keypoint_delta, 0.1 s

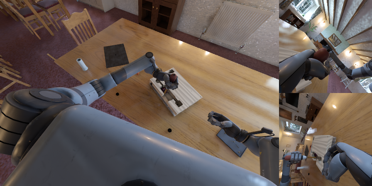R 381 523 127, -96 -5 28, 20 58 79, 0, tips 18 40 108, 24 50 108, 6 44 72, -13 41 64. L 180 439 246, 7 1 -100, -100 1 -7, 0, tips 38 -59 105, 24 -37 70, 6 -36 69, -12 -32 64. Base. Head 21 62. Camera 647, 0 88 47, 100 0 0

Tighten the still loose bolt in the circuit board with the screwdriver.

R500500500499498497501503504t500501500i500499500m500500499r500500500 L499505499500496500500496500t499497498i499492487m503492488r501490491 B500500500
